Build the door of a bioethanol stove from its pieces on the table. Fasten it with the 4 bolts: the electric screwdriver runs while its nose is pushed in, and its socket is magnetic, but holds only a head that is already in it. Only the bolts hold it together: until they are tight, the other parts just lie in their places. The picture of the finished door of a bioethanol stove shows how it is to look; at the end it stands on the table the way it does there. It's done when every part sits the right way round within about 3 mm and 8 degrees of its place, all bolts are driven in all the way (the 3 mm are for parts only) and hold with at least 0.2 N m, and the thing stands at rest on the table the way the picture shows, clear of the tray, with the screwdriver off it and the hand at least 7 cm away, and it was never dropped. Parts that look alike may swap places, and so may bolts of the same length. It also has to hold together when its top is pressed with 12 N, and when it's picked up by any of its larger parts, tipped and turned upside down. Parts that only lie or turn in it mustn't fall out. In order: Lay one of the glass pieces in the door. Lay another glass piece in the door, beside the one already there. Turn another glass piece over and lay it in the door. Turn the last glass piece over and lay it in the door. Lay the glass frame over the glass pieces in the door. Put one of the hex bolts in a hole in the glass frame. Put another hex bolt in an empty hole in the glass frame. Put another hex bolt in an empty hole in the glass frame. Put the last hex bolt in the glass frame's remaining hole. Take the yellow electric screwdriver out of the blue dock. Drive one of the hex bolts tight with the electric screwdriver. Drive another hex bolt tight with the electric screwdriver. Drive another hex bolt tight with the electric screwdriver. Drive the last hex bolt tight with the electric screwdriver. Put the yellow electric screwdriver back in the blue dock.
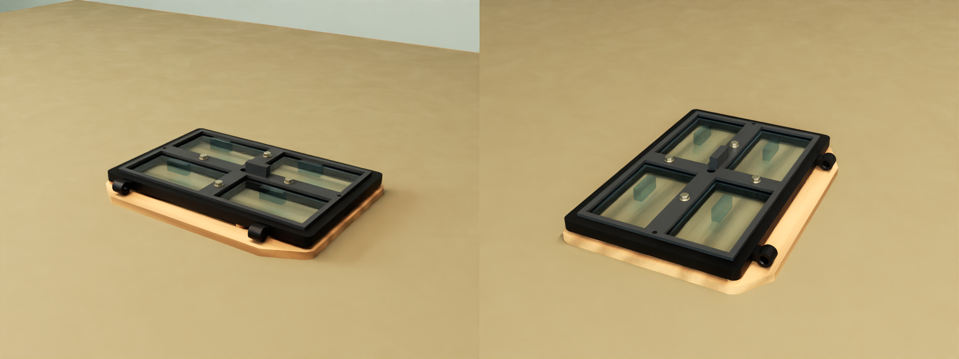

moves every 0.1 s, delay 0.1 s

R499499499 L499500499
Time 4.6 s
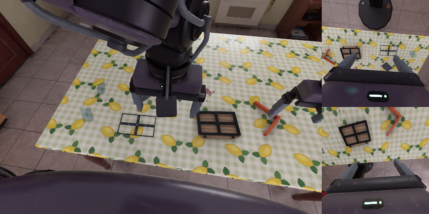C558 R599598300500600500599500485110e625511232 L507577293500600500401500515110e433482273 E509558

hold
L499499499
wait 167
E496500
E476498
E445495
E417492
E404491
E414492
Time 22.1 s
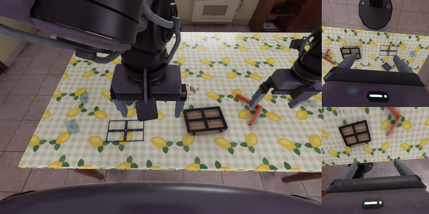C556 R579598320500600500600500509110e621511261 L492577291500600500400500491110e425482254 E495556

E442495
hold
hold
hold
hold
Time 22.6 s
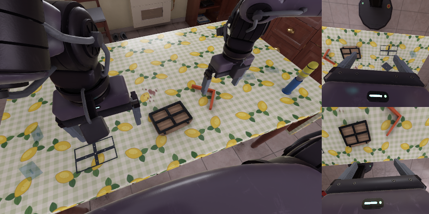C555 R553599336500600500594500534110e609512289 L476578285500600500406500466110e421483233 E480555

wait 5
R499496498 L499496498
R499488498e499489501 L499489498e500489501
R500480498e499479502 L499481498e501480503
R500477499e499475502 L499478499e501476504
R499480499e498478502 L500480498e501478503
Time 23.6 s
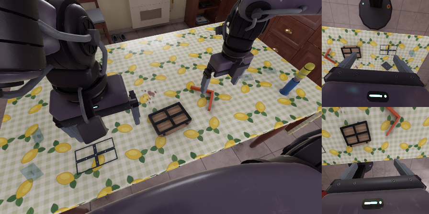C555 R553598336500600500594500535110e609510289 L476577285500600500406500465110e421481233 E480555

R499484499 L500484499e501483502
L499492499
hold
hold
hold
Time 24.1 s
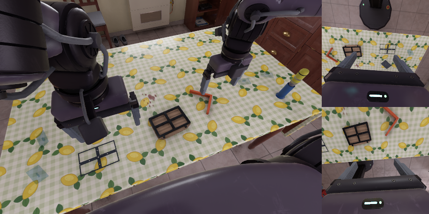C555 R553599336500600500594500535110e608512289 L476578285500600500406500465110e421483233 E480555

R500498498
hold
hold
hold
B500497502
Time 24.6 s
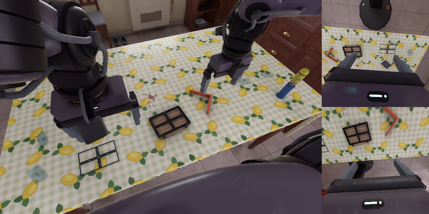C555 R553599336500600500594500535110e609512289 L476578285500600500406500465110e421483233 E480555

B501491506
B502484511
B502476515
B503468520
B504461525
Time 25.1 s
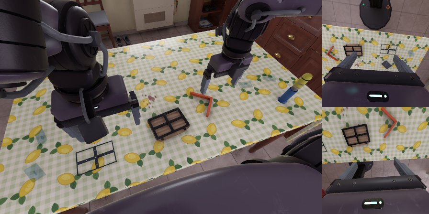C555 R554599336500600500594500534110e610512290 L476578286500600500406500465110e422483233 E480555

B505456529
B506452531
B507448534
B507445536
B507443537
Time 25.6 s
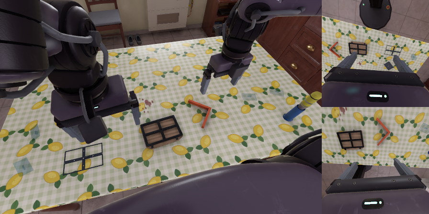C555 R553599336500600500594500535110e609512289 L476578286500600500406500465110e421483233 E480555

B507442537
B507443537
B507444536
B506447534
B506451532
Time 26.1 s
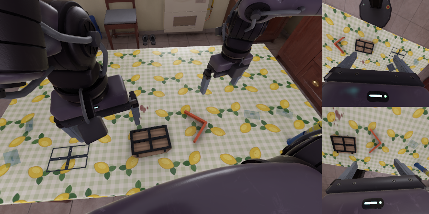C555 R553599336500600500594500535110e608512289 L476578285500600500406500465110e420483233 E480555

B505456529
B504461526
B504466522
B503474517
B502481512
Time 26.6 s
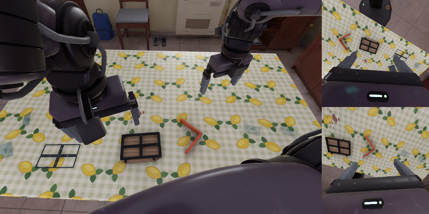C555 R553599336500600500594500535110e608512289 L476577285500600500406500465110e420483232 E480555

B501489507
hold
hold
hold
hold
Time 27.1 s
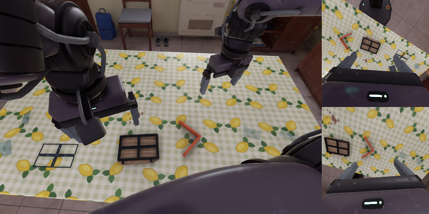C555 R553598336500600500594500535110e609512289 L476577285500600500406500465110e421483232 E480555

hold
hold
hold
hold
hold
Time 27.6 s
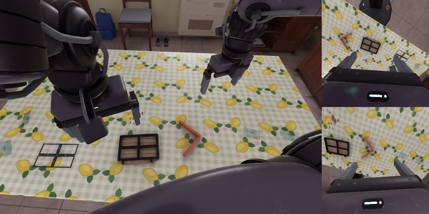C555 R553599336500600500594500534110e608512289 L476578285500600500406500465110e421483232 E480555

hold
hold
hold
hold
hold
hold
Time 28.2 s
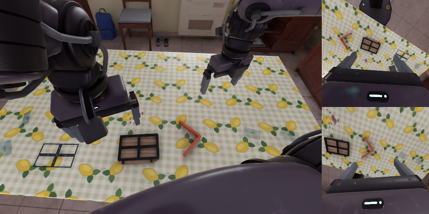C555 R553599336500600500594500535110e609512289 L476578285500600500406500465110e421483233 E480555

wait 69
R500499499
R502500500500498500500
R506501501500495500500
R511502503500492500500e502499497
R516503505501488500500
R521504507501485500500e504500493
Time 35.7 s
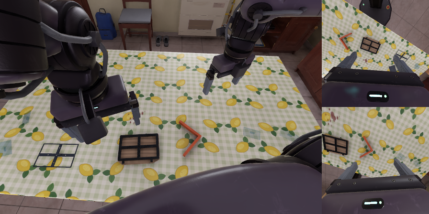C555 R557600337500600500590500543110e610513287 L476578285500600500406500465110e421483233 E480555

R524506507500483500500
R527506506500481500500e504500492
R530508505501480500500
R531508504501479499500e506501492
R531509503500479499500
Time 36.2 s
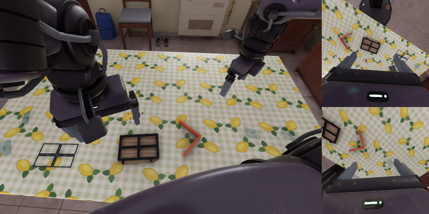C555 R572604342499600500569500572110e614513282 L476577285500600500406500465110e421482232 E480555

R529509502500480499500
R527509499500482500500
R523508498501484500500
R519506498501487499500
R514504498500491499500
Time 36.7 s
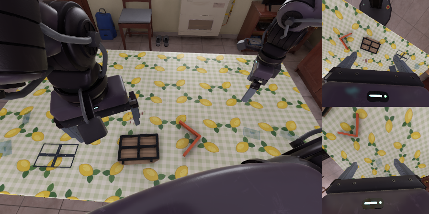C555 R587609343499600500541500591110e617515278 L476578285500600500406500465110e420483233 E480555

R508502498500494499500
hold
hold
hold
R500499498
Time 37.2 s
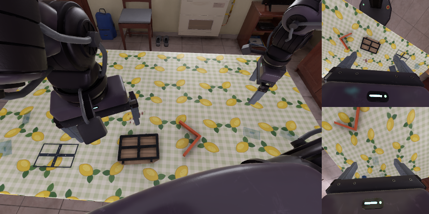C555 R590611342500600500534500594110e617515277 L476578285500600500406500465110e421483233 E480555

hold
hold
hold
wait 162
R500502498 L497502498500499500500
R502507496 L493506498500497500500
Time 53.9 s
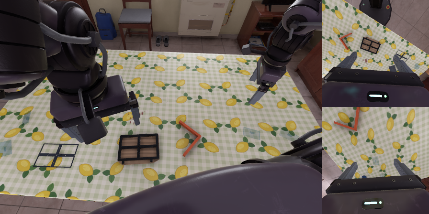C555 R590611342500600500534500594110e617515278 L476578285500600500406500465110e420483233 E480555

R506516494 L486512498500494500500
R510524493500500500460 L480519498500492500500
R513531493500500500460 L474525499500490500500e483513509
R516535492500500500460 L470530499501488500500
R517537492500500500460 L468532499501486500500e473522513
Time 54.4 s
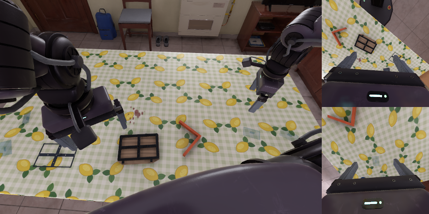C555 R596625340500600500534500594093e619520278 L464589285500600500413500450110e412488235 E480555

R517537492500500500460 L466532497500486500500
R516538492500500500460 L466532497500486500500
R516539492501500500460 L467532497500487501500e477524506
R517539492501500500460 L468531498500487501500e473530507
R518539492500500500460 L468531499501486500500e469537505
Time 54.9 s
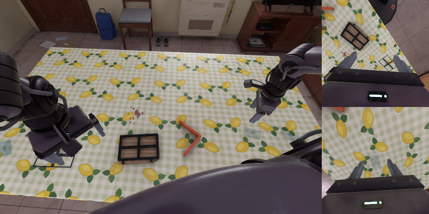C555 R606647336499600500534501594070e622530280 L446607285500600499430500429110e398502239 E480555

R517538493 L467530499501486500500e468543501
R516537493501501499462 L466531498500487501500e472543496
R513532494 L467531498500487501500
R509526494 L468531497501486500500e482531490
R505518496 L468530498501486500500e483531488
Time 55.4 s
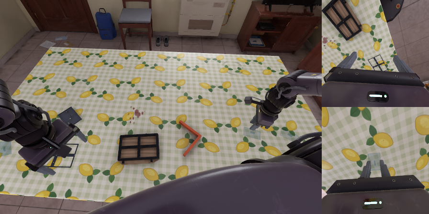C555 R614667333500600500535500594026e624543281 L429625284500600500451500413110e383523235 E480555

R502511497 L466531497500487501500e486532487
R500504499 L466531498500487501500e488531487
L467530499501486500500e490529487
L470528499501487500500
L473525498500489500500e496520491
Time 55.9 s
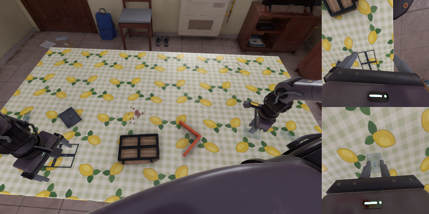C555 R614670333500600500535500594026e625547281 L411643284500600500474500403110e377539228 E480555

L480517499500492500500
L486510499500495500500
L492505499
L497502499501499501500
L500500499
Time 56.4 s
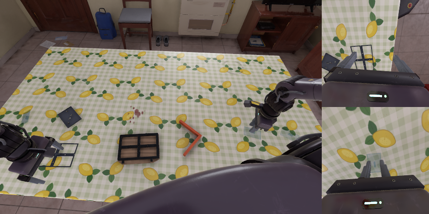C555 R614669333500600500535500594026e624545281 L404647284500600500483500401110e376541225 E480555

L501499499500500500500
hold
hold
R500499499 L499500499
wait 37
R500500498
R503502497500499500500
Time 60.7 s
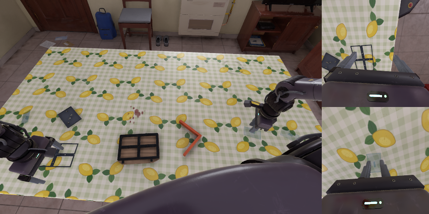C555 R615669333500600500535500594026e624545281 L404647284500600500483500401110e376541226 E480555

R506505495
R507508494
R507510493
R505510494
R502509496500499500500
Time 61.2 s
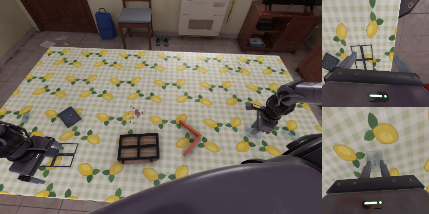C555 R618673331500600500534500594026e624547281 L404647284500600500483500401110e376541226 E480555

R501506498
R500504499
hold
hold
hold
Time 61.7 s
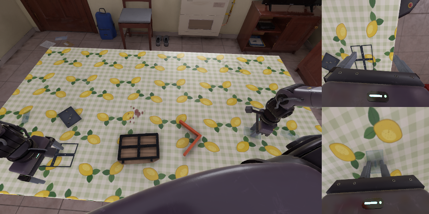C555 R618676331500600500533500594026e625550281 L404647284500600500483500401110e376541226 E480555

R500501499500500500494
hold
hold
R500501498
R500501498500500500494
hold
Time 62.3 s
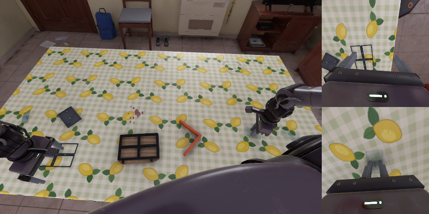C555 R618676331500600500533500594015e625550281 L404647284500600500483500401110e376541226 E480555

R500501498500500500495
hold
R500501498500500500497
hold
R500501498500500500497
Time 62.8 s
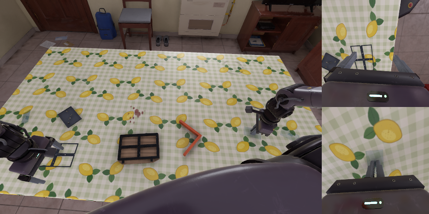C555 R618676331500600500533500594005e625550281 L404647284500600500483500401110e377541226 E480555

hold
hold
R500501498500500500504
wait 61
R500500498
R500498499
R499494499
R496488496500498500500
R492483492500495500500
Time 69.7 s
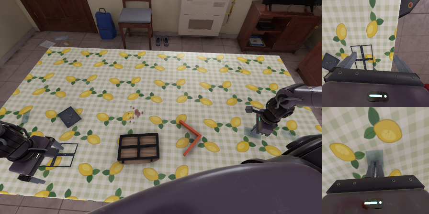C555 R618674330500600500533500595004e624547281 L404647284500600500483500401110e376541225 E480555

R486482485500491500500
R480483477500486500500
R474487470500481501500
R469490466500477501500
R466492466500476500500
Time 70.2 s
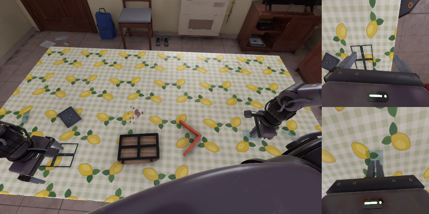C555 R608666319500600500507500600004e622531282 L404647284500600500483500401110e376541226 E480555

R465493467500475500500
R464495467500474500500
R462495468500473500500
R461494471500472501500
R460494473500472501500
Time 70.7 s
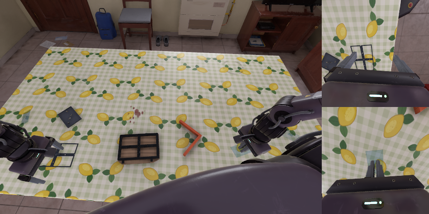C555 R588663302500600500458500591004e620528283 L404647284500600500483500401110e376541226 E480555

R459494475500472500500
R458493477500470500500
R457494479500469500500
R456495481500469500500
R456496485500470500500
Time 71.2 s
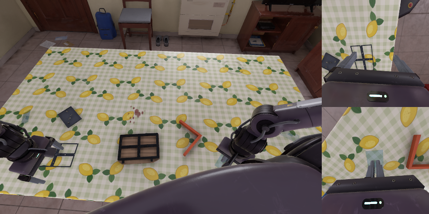C555 R564660289500600500416500554004e625548282 L404647284500600500483500401110e377541226 E480555

R457496489500471500500e491590490
R464497494500476500500e480572502
R473499498500482500500e478545513
R479500497500486500500e479524521
R480500497500487500500e479510529
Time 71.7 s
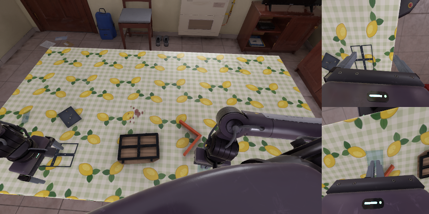C555 R545658285499600499401499511004e617579284 L404646284500600500483500401110e377541226 E480555

R480499498500487500500e477502534
R479499500500485500500e473498538
R476500502500483500500e468497540
R474500503500482500500e465497537
R471499505500480500500e460497534
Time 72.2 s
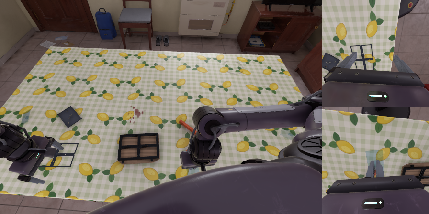C555 R532658285500600500402500482004e601579304 L404646284500600500483500401110e377541226 E480555

R463498507500475500500e452495535
R457498510500471500500e446489535
R455499514500470500500e445481532
R455499516500470501500e447475526
R455499518500471501500e448471521
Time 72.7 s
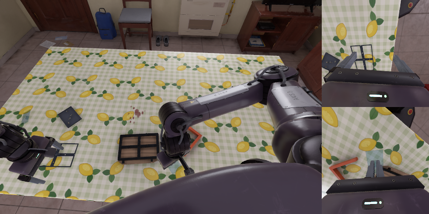C555 R511659291500600500423500436004e572572321 L404647284500600500483500401110e377541226 E480555

R456500520500472501500e449469515
R457500522500473501500e454476508
R458501524500474501500
R461503526500475501500
R464505527501476501500
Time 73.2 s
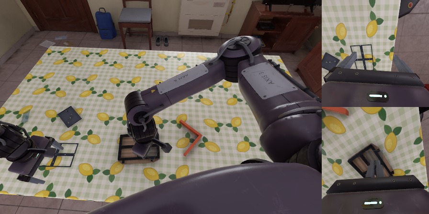C555 R486659304500600499466500406004e549561325 L405646284500600500483500401110e377541225 E480555

R466506527501477501500
R469506524500479500500
R476506519500484501500
R484506513501490501500
R493506507501494501500
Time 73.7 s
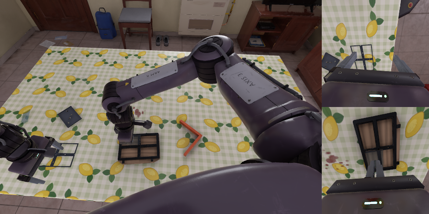C555 R470663317500600500503500400004e535560322 L405646284500600500483500401110e378541225 E480555

R499505502
R502502500500500500500
hold
R501499499
hold
hold
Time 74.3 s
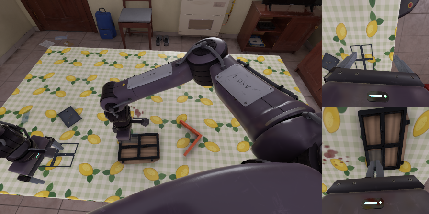C555 R468665318500600500506500400004e534561322 L405646284500600500483500401110e377541225 E480555

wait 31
R500502500502500501500
R500506500504500502500
R499509500505500503500
R499510501505500504500
R500508501
